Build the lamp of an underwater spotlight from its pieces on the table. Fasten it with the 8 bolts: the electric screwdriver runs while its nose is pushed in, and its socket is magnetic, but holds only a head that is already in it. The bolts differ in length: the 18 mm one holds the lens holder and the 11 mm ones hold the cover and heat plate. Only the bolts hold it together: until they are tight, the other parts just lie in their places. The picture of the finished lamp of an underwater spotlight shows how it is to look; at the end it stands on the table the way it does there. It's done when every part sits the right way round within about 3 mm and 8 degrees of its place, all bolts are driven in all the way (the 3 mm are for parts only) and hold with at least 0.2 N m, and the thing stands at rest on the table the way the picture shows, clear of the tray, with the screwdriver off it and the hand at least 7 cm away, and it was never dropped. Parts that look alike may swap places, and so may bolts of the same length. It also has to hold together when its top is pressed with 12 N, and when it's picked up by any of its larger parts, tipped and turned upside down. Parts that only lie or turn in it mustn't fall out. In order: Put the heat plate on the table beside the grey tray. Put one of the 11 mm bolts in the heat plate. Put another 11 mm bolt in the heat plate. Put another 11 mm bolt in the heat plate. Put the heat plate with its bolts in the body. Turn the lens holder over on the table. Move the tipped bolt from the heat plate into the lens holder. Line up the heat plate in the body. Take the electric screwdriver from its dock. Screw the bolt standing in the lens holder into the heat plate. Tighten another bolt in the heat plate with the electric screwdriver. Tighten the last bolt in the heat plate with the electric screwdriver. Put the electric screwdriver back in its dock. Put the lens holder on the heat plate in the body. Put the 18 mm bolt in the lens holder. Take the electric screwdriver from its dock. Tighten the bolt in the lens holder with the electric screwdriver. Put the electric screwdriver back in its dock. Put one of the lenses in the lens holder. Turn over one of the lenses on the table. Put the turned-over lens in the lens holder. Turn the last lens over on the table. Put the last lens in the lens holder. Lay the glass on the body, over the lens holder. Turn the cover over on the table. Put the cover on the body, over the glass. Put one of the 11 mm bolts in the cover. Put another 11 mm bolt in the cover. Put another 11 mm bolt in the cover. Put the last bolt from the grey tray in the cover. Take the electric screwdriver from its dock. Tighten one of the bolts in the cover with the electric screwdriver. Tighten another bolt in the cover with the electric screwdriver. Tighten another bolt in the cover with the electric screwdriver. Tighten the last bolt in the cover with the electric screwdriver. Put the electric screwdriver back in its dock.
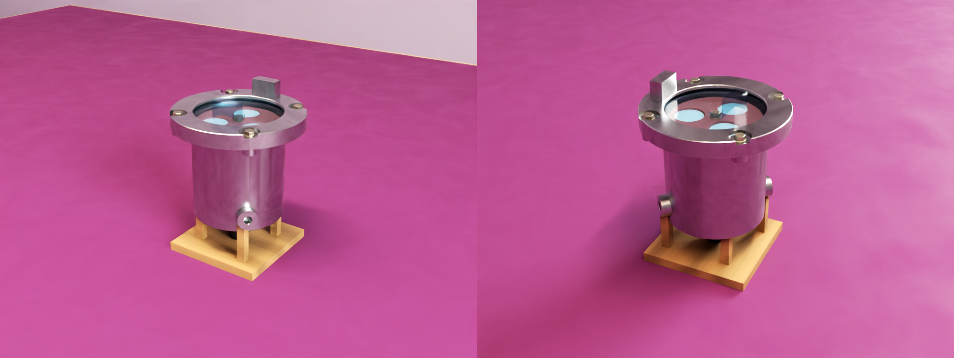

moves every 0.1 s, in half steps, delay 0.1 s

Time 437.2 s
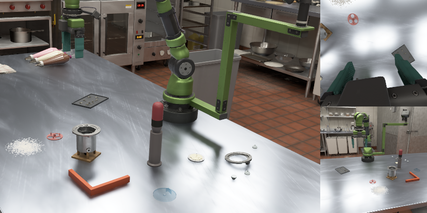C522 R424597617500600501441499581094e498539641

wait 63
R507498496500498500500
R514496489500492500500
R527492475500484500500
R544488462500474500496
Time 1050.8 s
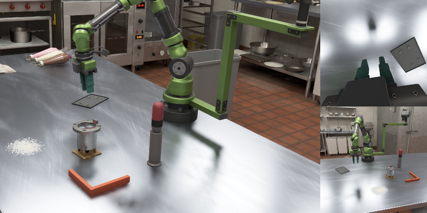C522 R434639638510599508443500582026e491542656

R492534558501564497500
R493534559501564497500e481512507
R494536561501564497500
R492536558501560497500
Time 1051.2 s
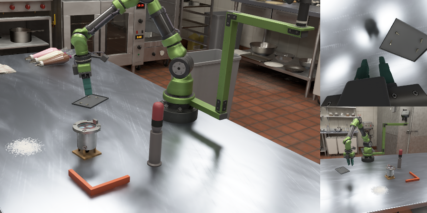C522 R433647651515599502489500599026e487544659

R495538551501552497500e478516510
R496538538502540499500
R496532524500526500500
R498524511500514500500
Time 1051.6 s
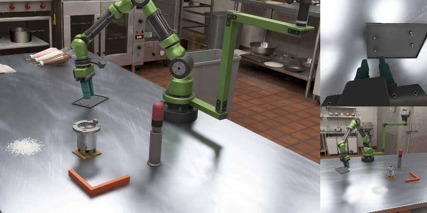C522 R432655661517598496525499597026e481548661

R498514504
R500506500
hold
hold
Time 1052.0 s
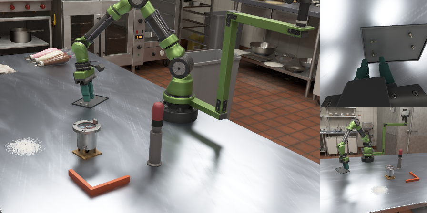C522 R432658662517599496529499596026e479549662

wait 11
R500500500500500500494
R500504500
R503510501500502500487
R504518500
R506522498500502500500
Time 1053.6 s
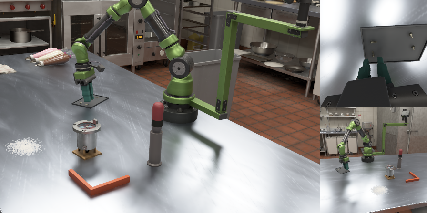C522 R432659662517599496529499596013e479550662

R504522500500502500500
R503516501
R500510500
R500506500
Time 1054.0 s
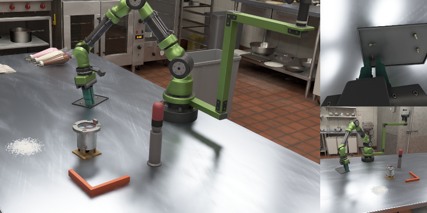C522 R433663662517599495530499595013e477551662

hold
hold
R500504500
hold
hold
R500504500500500500487
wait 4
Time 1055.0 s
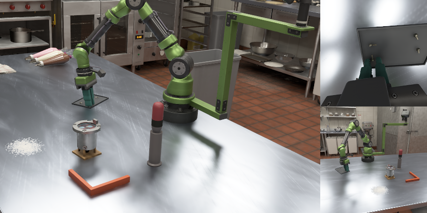C522 R433664662516599495530499595013e477551662

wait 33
R501500502
R500494500
R498482494499494498500
R497470488499486498500
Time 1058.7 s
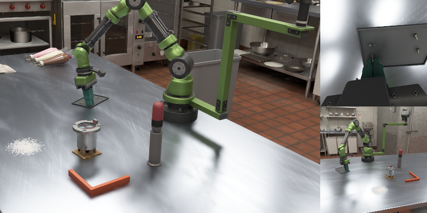C522 R433663662516599495530499595006e477551662

R497466476500474496500
R496468464499462491500
R499474453500450488500
R500478445501442487500
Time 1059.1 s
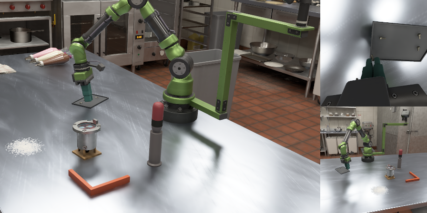C522 R432656656522598499506499600006e478550658

R502480444503438486500
R503480446503438486500
R505480445504438488500
R506480446506438487500
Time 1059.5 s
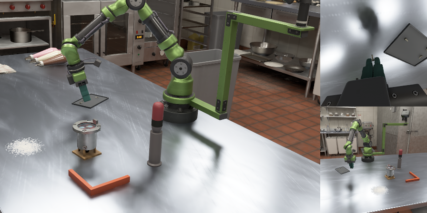C522 R432652645529595512466499594006e476551653

R506482446509438487500
R509484447510438489500
R510484446509438492500
R509484447510438494500
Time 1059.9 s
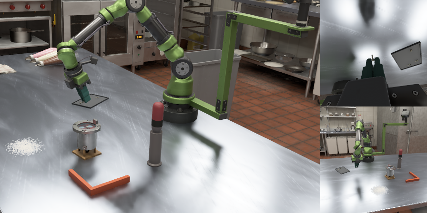C522 R434647633527591531426499567006e475552644

R510486449513438494500
R513488446513438494500
R515486445514438496500
R513484446513438499500
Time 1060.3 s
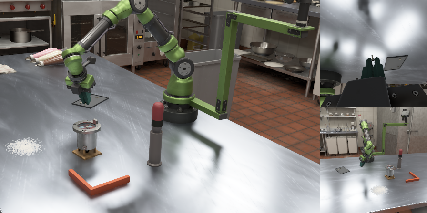C522 R436644621512586549403499525006e478551635

R513484446513438501500e523492473
R515486445513438501500
R518488446514438503500
R520486447513438506500
